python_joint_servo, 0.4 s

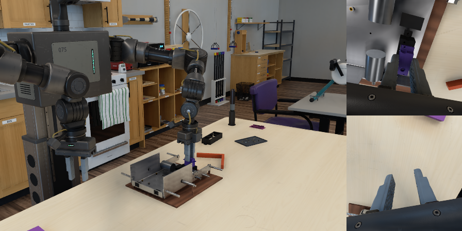R joints 97 38 -114 123 -71 -5 57, 429 -258 172, 0 0 -100, -91 -42 0, 33. L joints 82 33 -108 97 -67 -9 150, 497 244 79, -1 -2 -100, 6 100 -2, 19. Torso joints 785. Base. Camera 1217 -821 602, -58 77 -26, 80 60 -2
right.servo_j([1.699, 0.670, -1.990, 2.141, -1.236, -0.091, 1.002])
right.gripper.move(0.033)
left.servo_j([1.430, 0.575, -1.889, 1.701, -1.178, -0.154, 2.619])
left.gripper.move(0.019)
torso.move(0.785)
base.move(0.000, 0.000, 0.000)

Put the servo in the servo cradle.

right.servo_j([1.702, 0.672, -1.989, 2.142, -1.237, -0.088, 1.000])
left.servo_j([1.426, 0.548, -1.909, 1.681, -1.175, -0.163, 2.629])
left.gripper.move(0.000)
torso.move(0.784)
